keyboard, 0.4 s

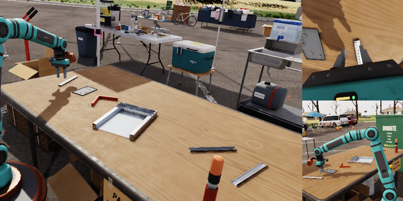R -575 583 1654, 2 100 0, -98 2 21, 40. Base. Camera 659, 3 40 92, 100 -8 0

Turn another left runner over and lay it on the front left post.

> a4 f27 w4 e1
